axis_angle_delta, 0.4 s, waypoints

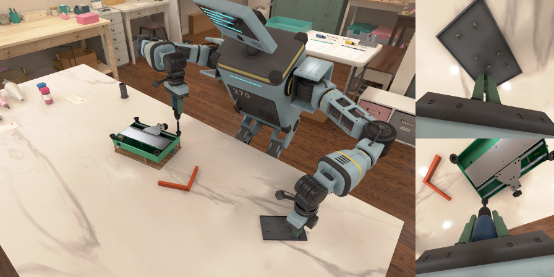R 439 -160 217, 2 0 -100, -17 -99 0, 34. L 511 472 15, 0 0 -100, -99 14 0, 6. Base. Camera 1127 597 827, -61 -52 -60, -65 76 1

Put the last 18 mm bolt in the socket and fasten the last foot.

right position: 0.0 0.0 -0.1; rotation: 0.65 0.76 -0.01 0.3; gripper: 0.0
left position: 0.1 -0.4 0.1; rotation: 0.00 0.00 1.00 16.9; gripper: 0.5
base: 0.0 0.0 0.0
